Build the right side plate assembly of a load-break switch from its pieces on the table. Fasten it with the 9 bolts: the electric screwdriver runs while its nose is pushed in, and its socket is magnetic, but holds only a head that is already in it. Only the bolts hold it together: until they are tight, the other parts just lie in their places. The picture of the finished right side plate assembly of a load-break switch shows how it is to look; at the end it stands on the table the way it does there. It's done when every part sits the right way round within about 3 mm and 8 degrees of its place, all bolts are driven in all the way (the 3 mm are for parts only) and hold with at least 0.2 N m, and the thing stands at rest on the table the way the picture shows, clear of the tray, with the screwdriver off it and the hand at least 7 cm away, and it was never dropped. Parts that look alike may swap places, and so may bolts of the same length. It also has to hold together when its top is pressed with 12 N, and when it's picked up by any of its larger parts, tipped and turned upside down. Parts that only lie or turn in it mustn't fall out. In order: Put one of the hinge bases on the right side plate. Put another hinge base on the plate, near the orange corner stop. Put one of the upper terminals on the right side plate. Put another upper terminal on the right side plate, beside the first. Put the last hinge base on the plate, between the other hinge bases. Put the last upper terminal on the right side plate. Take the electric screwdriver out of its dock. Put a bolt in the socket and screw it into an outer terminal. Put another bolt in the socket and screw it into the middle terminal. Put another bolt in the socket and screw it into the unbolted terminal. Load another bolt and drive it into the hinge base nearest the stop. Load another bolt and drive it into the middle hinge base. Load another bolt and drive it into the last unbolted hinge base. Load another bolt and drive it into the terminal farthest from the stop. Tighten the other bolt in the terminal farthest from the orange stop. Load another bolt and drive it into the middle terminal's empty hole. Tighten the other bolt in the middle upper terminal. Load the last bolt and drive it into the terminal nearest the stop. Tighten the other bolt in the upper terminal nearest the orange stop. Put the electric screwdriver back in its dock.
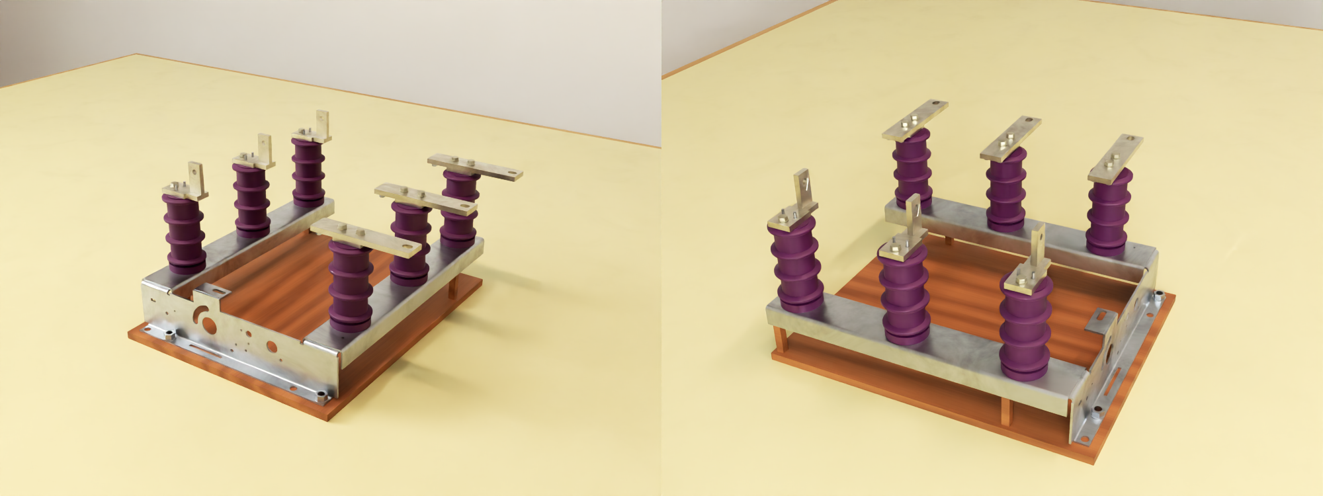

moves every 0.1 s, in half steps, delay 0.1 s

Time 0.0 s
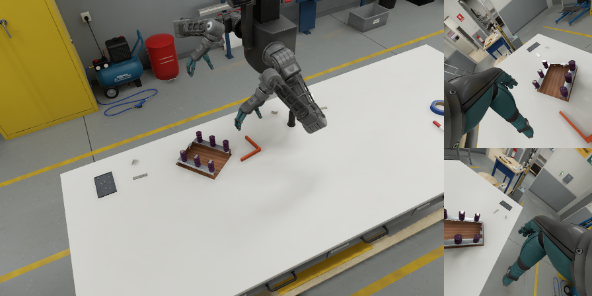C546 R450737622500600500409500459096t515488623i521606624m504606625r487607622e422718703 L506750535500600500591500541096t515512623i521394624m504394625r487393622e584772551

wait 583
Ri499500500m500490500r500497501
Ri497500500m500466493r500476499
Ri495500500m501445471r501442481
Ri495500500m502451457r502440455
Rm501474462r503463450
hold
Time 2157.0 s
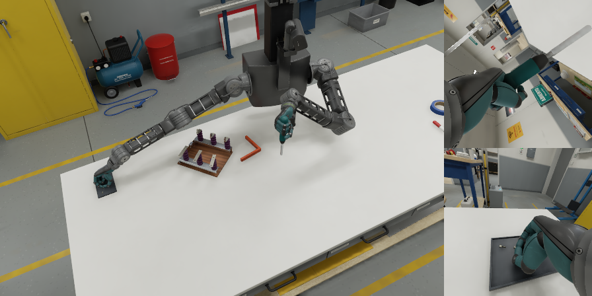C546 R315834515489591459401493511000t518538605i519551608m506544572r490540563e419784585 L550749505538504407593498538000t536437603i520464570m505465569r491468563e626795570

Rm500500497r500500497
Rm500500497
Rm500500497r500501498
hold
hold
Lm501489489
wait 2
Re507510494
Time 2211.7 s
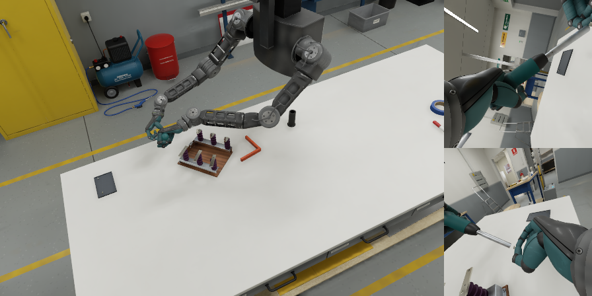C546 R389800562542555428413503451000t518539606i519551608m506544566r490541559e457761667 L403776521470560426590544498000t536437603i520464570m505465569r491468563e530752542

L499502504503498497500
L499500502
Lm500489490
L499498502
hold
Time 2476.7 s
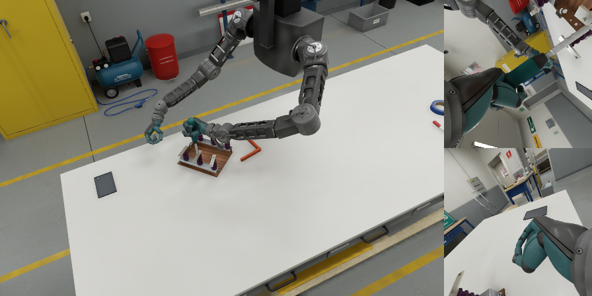C546 R386807562542547423411504454000t518539606i519551608m507543570r490541562e458760660 L427758531403504476524497403000t535437603i519464569m505465569r491467562e561721497

L495498497
L499498496
hold
L502498500
L502500501r500491492
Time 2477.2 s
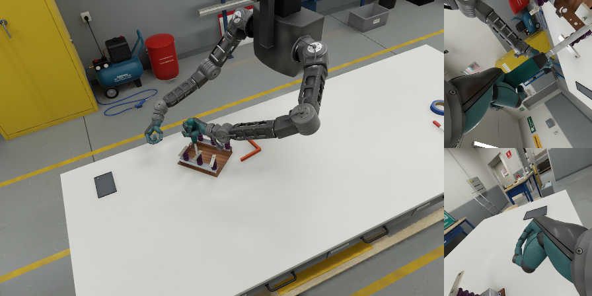C546 R386807563542547423411504454000t518539606i519551608m507543570r490541562e458760660 L427758530403504476524497403000t535437603i519464569m505465569r491467562e560721497

hold
hold
hold
Li502492488m501489491
hold
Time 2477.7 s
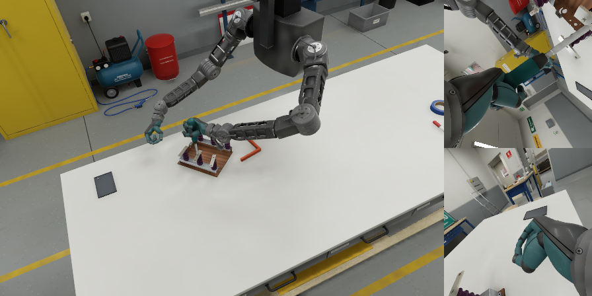C546 R386807562542547423411504454000t518539606i519551608m507543570r490541562e458760660 L427758530403504476524497403000t535437603i519464569m505465569r491467563e561721497

Lr499492491
Lm500489491
hold
Li501492488
hold
Lm499489491
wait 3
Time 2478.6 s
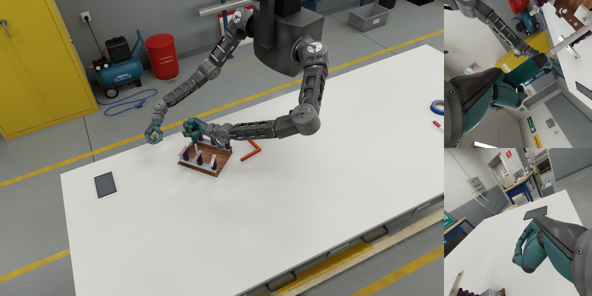C546 R386807562542547423411504454000t518539606i519551608m507543570r490541562e458760660 L427758530403504476524497403000t536437603i519464569m505465568r491467562e561721497

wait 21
Li500492488
hold
hold
Li501492488
Lm500488492
hold
hold
hold
hold
hold
Lm500489491
hold
hold
Lr499491492
hold
hold
Li502492488
hold
hold
hold
Li501492488
hold
Lr499492491
hold
hold
hold
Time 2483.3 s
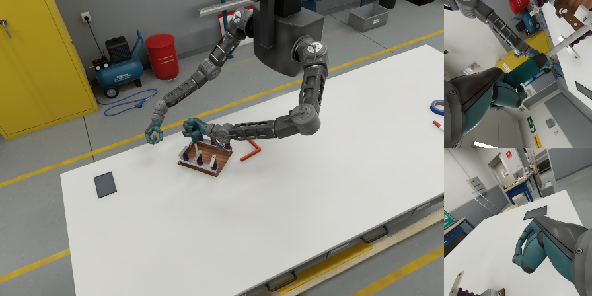C546 R386807562542547423411504454000t518539606i519551608m507543570r490541562e458760660 L427758530403504476524497403000t536437603i520464569m506465569r491467562e561721497

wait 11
L498500500
L498502500
L498504500
L498504500
hold
L500502500
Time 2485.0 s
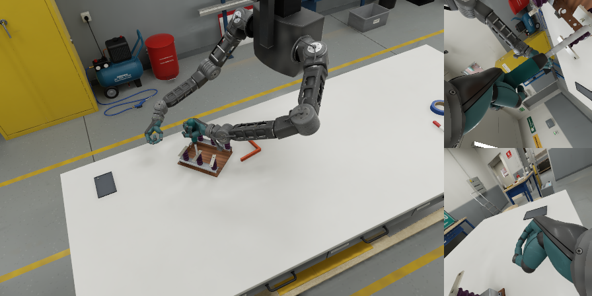C546 R386807562542547423411504454000t518539606i519551608m507543570r490541562e458760660 L427759530403504476524497403000t536437603i520464569m506465569r491467562e560721498

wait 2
L500502500
hold
L500498500m499489491
hold
L500498500
hold
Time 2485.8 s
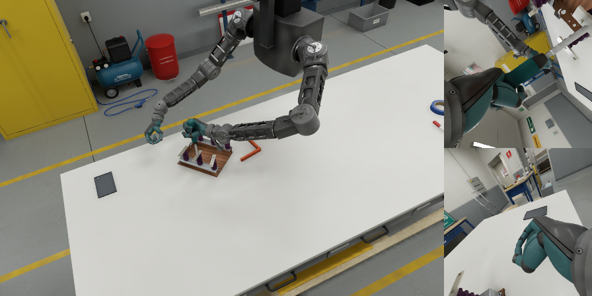C546 R386807562542547423411504454000t518539606i519551608m507543570r490541562e458760660 L427759530403505476524497403000t536437603i520464569m505465569r491467562e560721498

hold
hold
Lm500489491
Lr500492491
hold
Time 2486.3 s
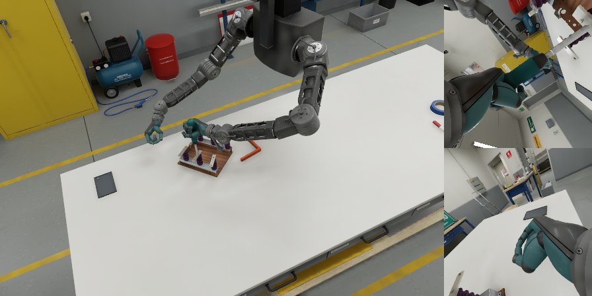C546 R386807562542547423411504454000t518539606i519551608m507543570r490541562e458760660 L427759530403504476524497403000t536437603i520464569m505465569r491467562e560721498

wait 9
Lm500489491
hold
hold
hold
Lr499492492
hold
hold
hold
hold
hold
hold
hold
Li500492487
hold
hold
hold
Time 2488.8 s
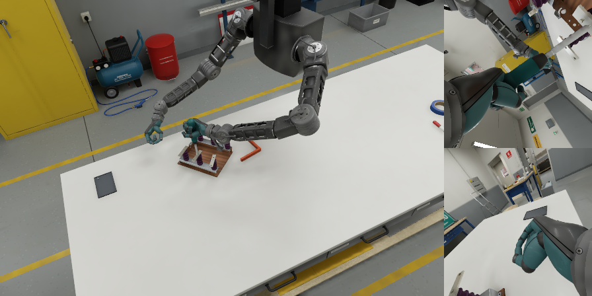C546 R386807562542547423411504454000t518539606i519551608m507543570r490541562e458760660 L427759530403504476524497403000t536437603i519464569m505465568r491467562e560721498

hold
Li501492488
hold
hold
hold
hold
hold
hold
Li502492488m500488492
hold
hold
hold
Lr499492491
Lm500489491
hold
hold
hold
Li501492488
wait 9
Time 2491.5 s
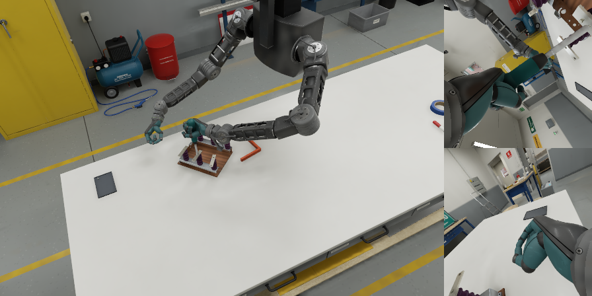C546 R386807562542547423411504454000t518539606i519551608m507543570r490541562e458760660 L427759530403504476524497403000t536437603i520464569m506465569r491467562e560721498

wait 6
L500500500
hold
L498500500
L496500499
hold
L499498496
L503498497
L504498499
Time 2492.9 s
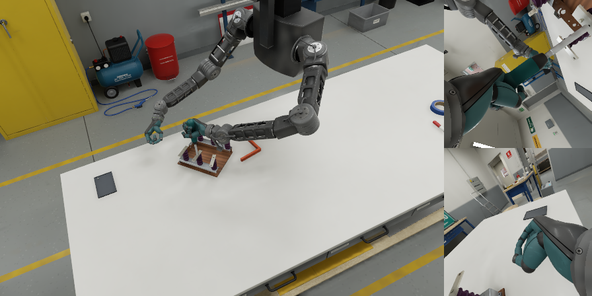C546 R386807563542547423411504454000t518539606i519551608m507543570r490541562e458760660 L427759530403505476524497403000t536437603i520464569m506465569r491467562e560721498

L503500503m499489491
L501500506
L497500505r500491492
L495500503
L494500499i501492488
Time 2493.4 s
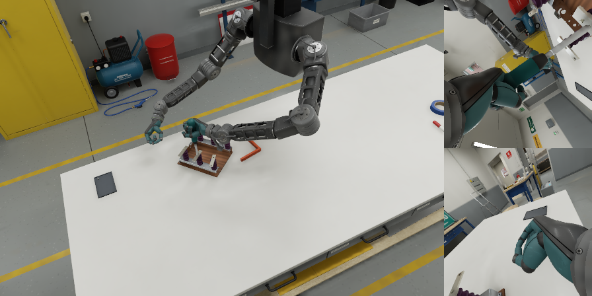C546 R386807562542547423411504454000t518539606i519551608m507543570r490541562e458760660 L427759531403504476524496403000t536437603i520464569m505465569r491467563e560722498

L497500497
L499500494m500489491
L503500495r499492491
L505500497
L506500499
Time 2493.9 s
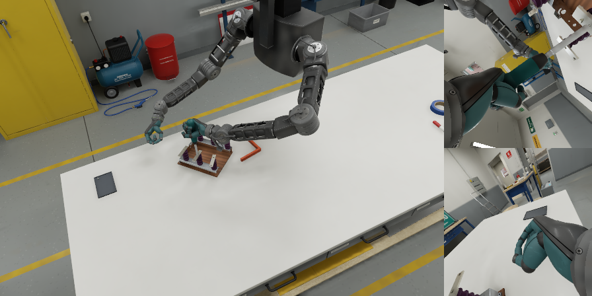C546 R386807563542547423411504454000t518539606i519551608m507543570r490541562e458760660 L427759530403505476524497403000t536437603i520464569m505465569r491467562e560721498

hold
hold
hold
hold
hold
Lm500489491
hold
hold
hold
hold
hold
hold
hold
hold
hold
hold
hold
hold
hold
hold
hold
hold
hold
Lm501488491
hold
hold
hold
hold
Lm499489491
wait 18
L499500502
L497498503
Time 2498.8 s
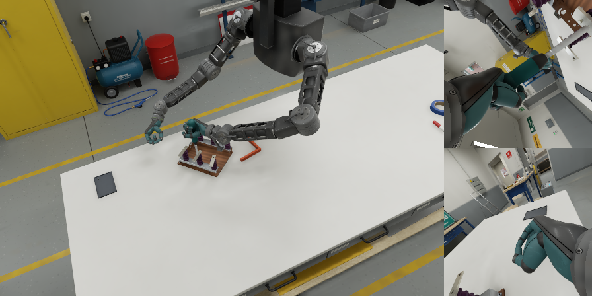C546 R386807562542547423411504454000t518539606i519551608m507543570r490541562e458760660 L427759530403504476524497403000t536437603i520464569m505465569r491467562e561722498

L495498503
L495498503
hold
hold
hold
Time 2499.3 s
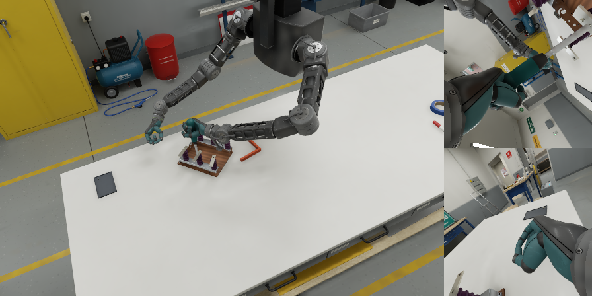C546 R386807562542547423411504454000t518539606i519551608m507543570r490541562e458760660 L426759531403505476524496403000t536437603i520464569m505465569r491467562e560722498

hold
hold
hold
Lm501488492
hold
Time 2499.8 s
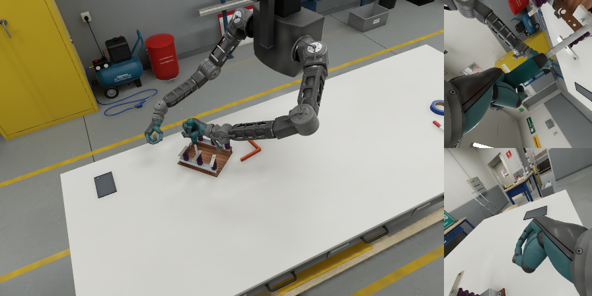C546 R386807562542547423411504454000t518539606i519551608m507543570r490541562e458760660 L426759531403505476524496403000t536437603i520464569m505465569r491467562e560722498

hold
hold
hold
Lm499489491
hold
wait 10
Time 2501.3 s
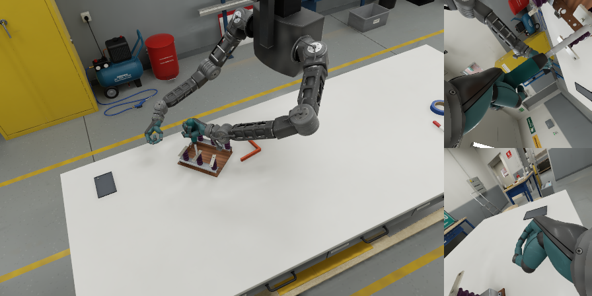C546 R386807562542547423411504454000t518539606i519551608m507543570r490541562e458760660 L426759531403505476524496403000t536437603i520464569m505465569r491467562e560722498

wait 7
Lm500489491
hold
hold
Li502492488
L500504498
L501506498
L501508498
L502510500i501492488
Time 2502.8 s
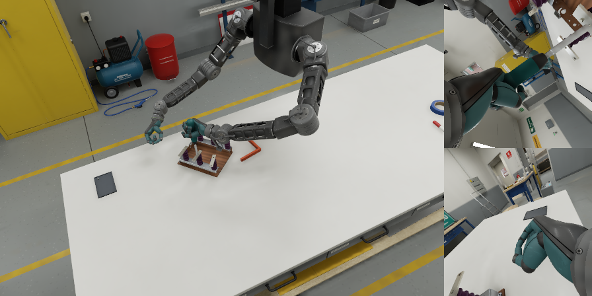C546 R385807562542547423411504454000t518539606i519551608m507543570r490541562e458760660 L426759530403505476524497403000t536437603i520464569m505465569r491467562e560721498

L502510500
L500510500
L500510500
L500512500
hold
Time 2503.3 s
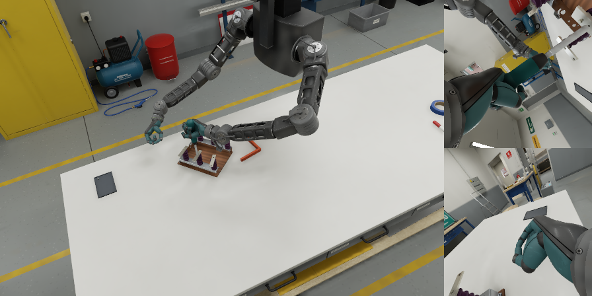C546 R386807562542547423411504454000t518539606i519551608m507543570r490541562e458760660 L426760530403505476524497403000t536437603i520464569m505465569r491467563e559721498

hold
L500510500
L500512500
hold
hold
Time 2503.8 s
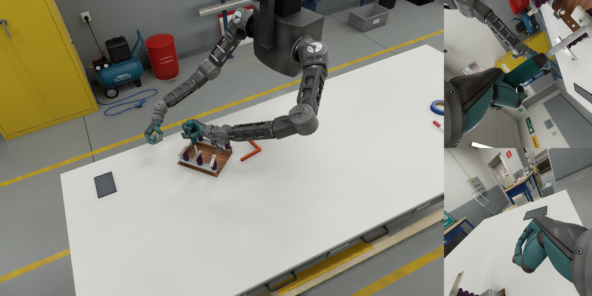C546 R386807562542547423411504454000t518539606i519551608m507543570r490541562e458760660 L426760530403506476524497403000t536437603i520464569m505465569r491467563e559721498

hold
L502512500
hold
hold
hold
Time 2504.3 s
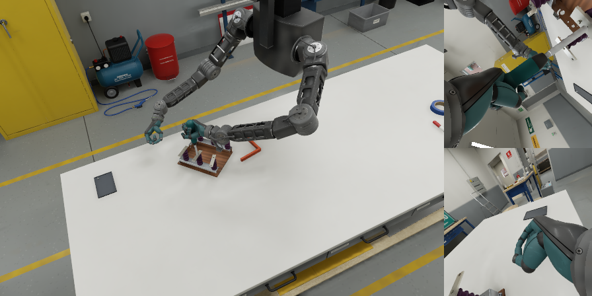C546 R386807562542547423411504454000t518539606i519551608m507543570r490541562e458760660 L426761530403506476524497403000t536437603i520464569m505465569r491467563e559721498

L502512501
hold
hold
hold
L500512502r499492491
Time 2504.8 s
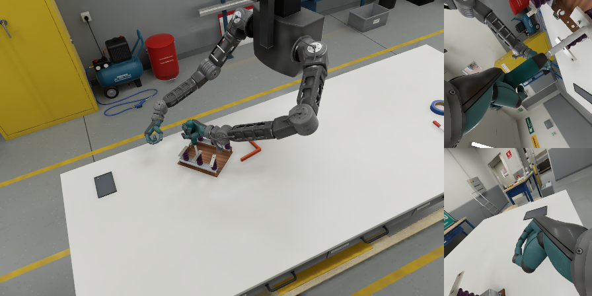C546 R385807562542547423411504454000t518539606i519551608m507543570r490541562e458760660 L426761530403506476524497403000t536437603i520464569m505465569r491467562e559722498

hold
L502512500
hold
hold
L502512501
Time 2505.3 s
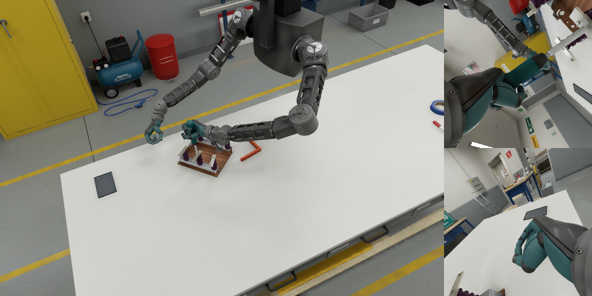C546 R385807562542547423411504454000t518539606i519551608m507543570r490541562e458760660 L426761530403506476524497403000t536437603i520464569m505465569r490467562e559721498

hold
hold
hold
hold
Lr500492491
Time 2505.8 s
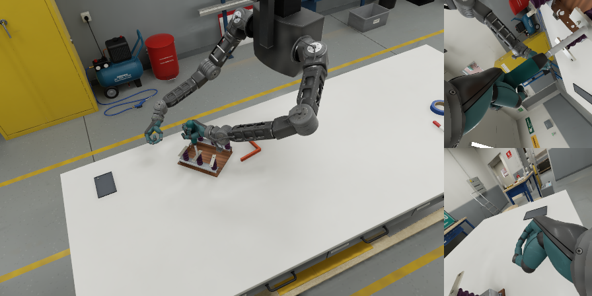C546 R385807562542547423411504454000t518539606i519551608m507543570r490541562e458760660 L426761530403506476524497403000t536437603i520464569m505465569r490467562e559722498

L502512500
hold
L500512502
hold
hold
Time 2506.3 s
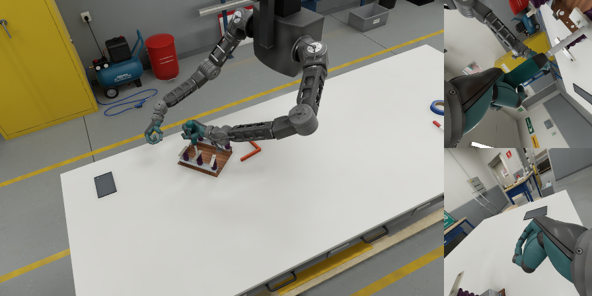C546 R385807562542547423411504454000t518539606i519551608m507543570r490541562e458760660 L426761530403506476524497403000t536437603i520464569m505465569r491467562e559722498

hold
hold
L502512501
hold
hold
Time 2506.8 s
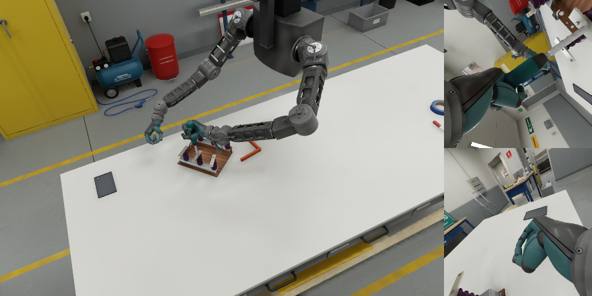C546 R385807562542547423411504454000t518539606i519551608m507543570r490541562e458760660 L426762530403506476524497403000t536437603i520464569m505465569r491467562e559722498

hold
Lm501488492
hold
hold
L502512501r499492491
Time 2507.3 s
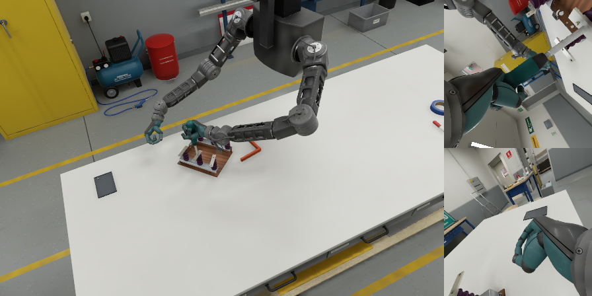C546 R385807562542547423411504454000t518539606i519551608m507543570r490541562e458760660 L426762530403506476524497403000t536437603i520464569m506465569r491467562e559722498

Li501491489
Lm500488491
hold
hold
Lm499489491
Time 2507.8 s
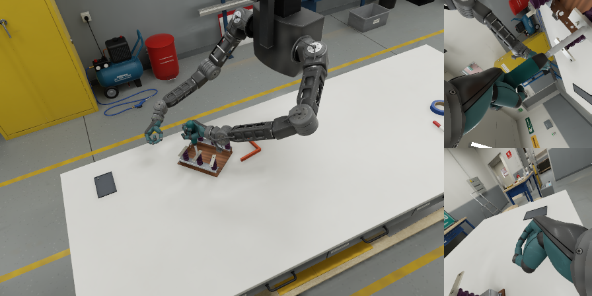C546 R385807562542547423411504454000t518539606i519551608m507543570r490541562e458760660 L426762530403506476524497403000t536437603i520464569m506465569r491467562e559722498

hold
hold
hold
hold
hold
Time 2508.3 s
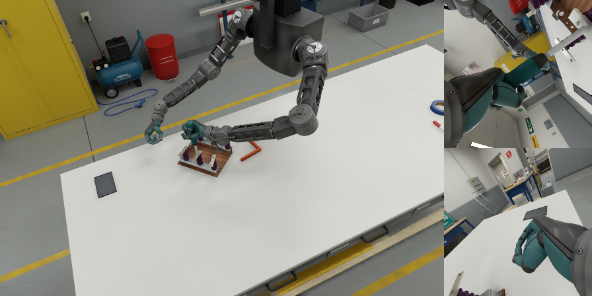C546 R385807562542547423411504454000t518539606i519551608m507543570r490541562e458760660 L426762530403506476524497403000t536437603i520464569m505465569r491467562e559722498

hold
hold
hold
Le547640550
hold
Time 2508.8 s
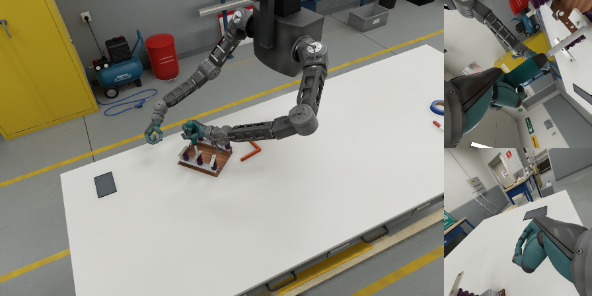C546 R385807562542547423411504454000t518539606i519551608m507543570r490541562e458760660 L426761531403506477523497403000t536437603i520464569m505465569r491467562e559722498

Lm501488491
hold
L503514481
L502510491
L503504497
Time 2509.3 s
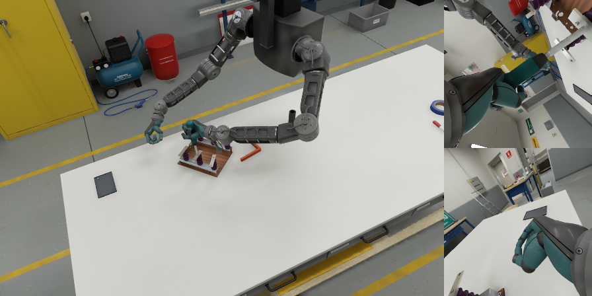C546 R385807563542548423411504454000t518539606i519551608m507543570r490541562e458760661 L426762530403506476523496403000t536437603i520464569m506465569r491467563e564737503

L504502501
L505502503r500492491
L505500503499498502500
L504500501499496502500
L504500499500496502500
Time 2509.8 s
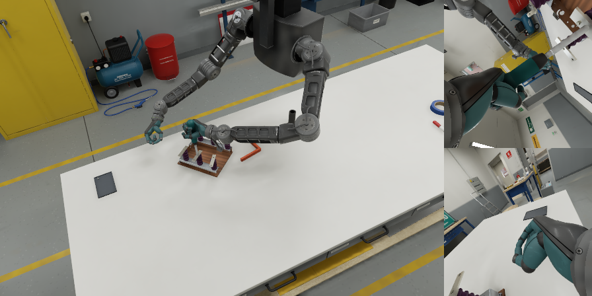C546 R385807562542547423411504454000t518539606i519551608m507543570r490541562e458760660 L427760530403505475525496403000t536437603i520464569m506465569r491467562e565737503

L502500500500496500500
L502498500500496500500m499489491
hold
L500496500
L500494500i502492488
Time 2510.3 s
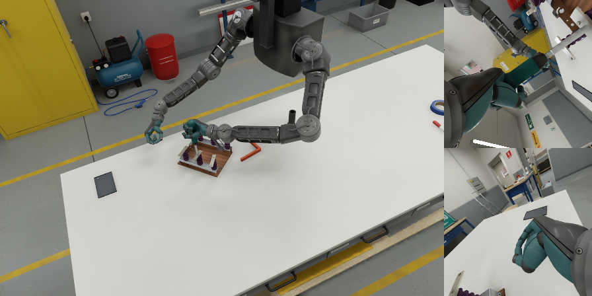C546 R386807562542547423411504454000t518539606i519551608m507543570r490541562e458760660 L427760530404504472528496404000t536437603i520463569m505465569r491467562e567739504

hold
L500492500
Li501492488
L498492499
hold
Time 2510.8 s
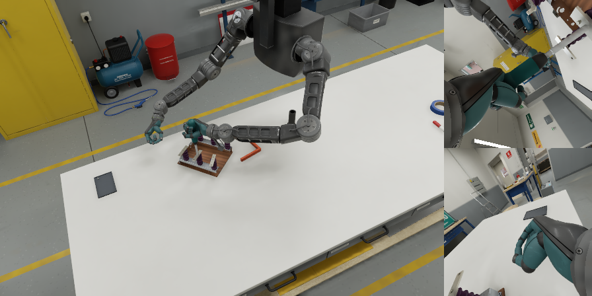C546 R386807563542547423411504454000t518539606i519551608m507543570r490541562e458760660 L427760530404504472528496404000t536437603i520464569m505465569r491467562e567740504

hold
Lr499492490
Lm500489491
hold
hold
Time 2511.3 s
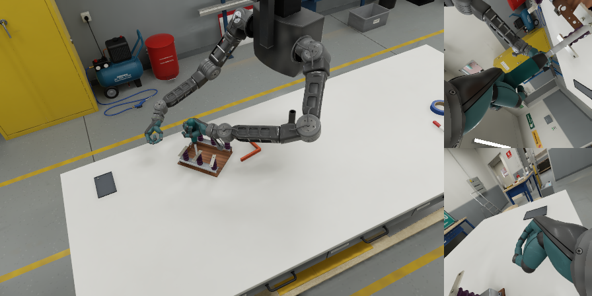C546 R386807562542548423411504454000t518539606i519551608m507543570r490541562e458760660 L427759530404504472528496404000t536437603i520464569m505465568r491467562e567739504

hold
Lr499492491
L498504500501502498500
L496508501501506498500
L497506503500508498500
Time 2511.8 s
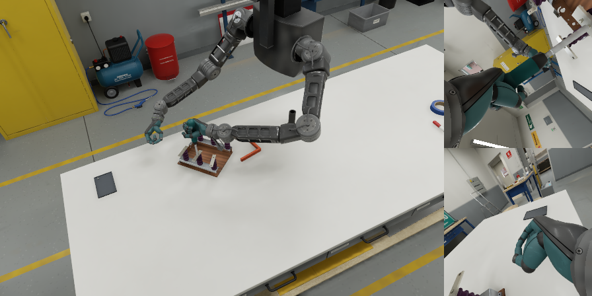C546 R386807562542547423411504454000t518539606i519551608m507543570r490541562e458760660 L427760530404505473527497404000t536437603i520464569m505465568r491467562e566739504

L497502505500510500500
hold
L498498500i501492488
L498496500
L498494500
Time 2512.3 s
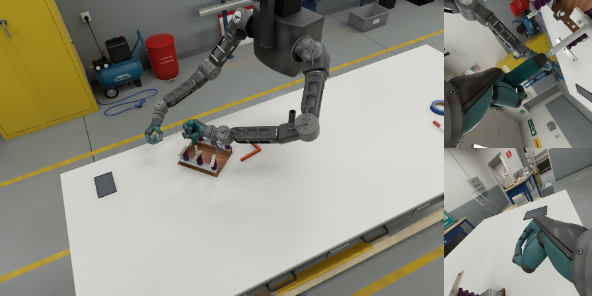C546 R386807562542547423411504454000t518539606i519551608m507543570r490541562e458760660 L426760531402505478522496402000t536437603i520464569m505465568r491467562e565737503

hold
L498492500
hold
hold
hold
